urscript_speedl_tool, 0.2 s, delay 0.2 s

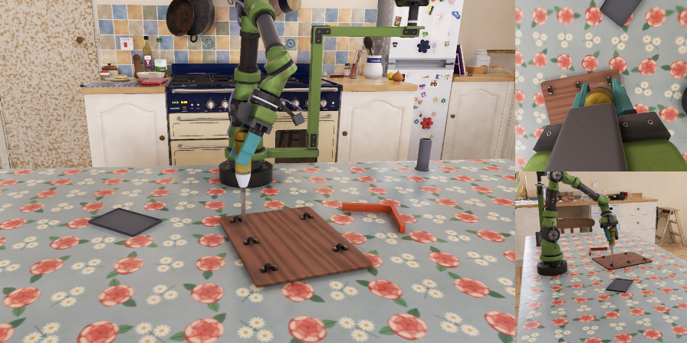R -38 259 912, -41 90 -17, -31 4 95, 41. Camera 433, 0 31 95, 100 -1 0

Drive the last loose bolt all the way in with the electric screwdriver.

speedl(in_tool([0.000, 0.000, 0.000, 0.00, 0.00, 0.00]), a=5)
rq_move(251)
